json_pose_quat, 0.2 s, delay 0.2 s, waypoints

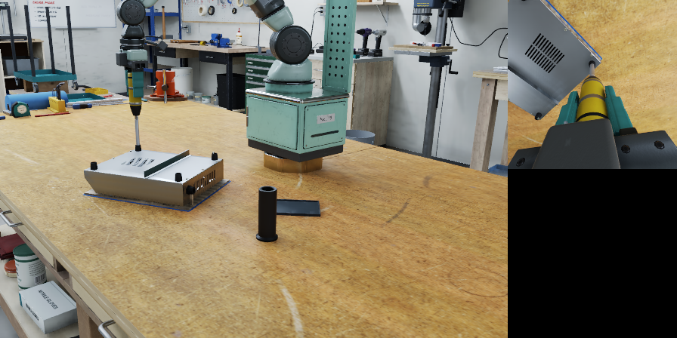R 434 -224 1005, 0 -1 -100, -7 -100 1, 36. Camera 1094 1133 1217, -61 -74 -29, -78 63 1
{"arm": {"position": [0.434, -0.224, 1.005], "rotation": [0.003, 0.999, -0.034, 0.001], "gripper": 0.036}}

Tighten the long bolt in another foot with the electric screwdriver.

{"arm": {"position": [0.433, -0.225, 1.000], "rotation": [-0.001, 0.999, -0.034, 0.003], "gripper": 0.026}}
